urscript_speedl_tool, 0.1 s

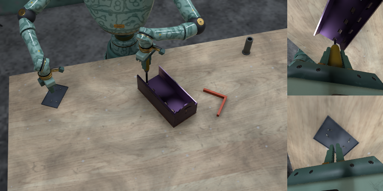R -544 1569 1176, 0 100 0, 57 0 -82, 7. L -29 1437 1228, 0 100 0, -58 0 -81, 31. Base. Camera 1621, -2 81 58, 100 3 0

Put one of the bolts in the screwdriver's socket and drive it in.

speedl(in_tool([0.000, 0.000, 0.000, 0.00, 0.00, 0.00]), a=5) # right
rq_move(235) # right
speedl(in_tool([0.003, -0.004, 0.003, 0.00, 0.00, 0.00]), a=5) # left
rq_move(255) # left
set_base([0.000, 0.000, 0.00])
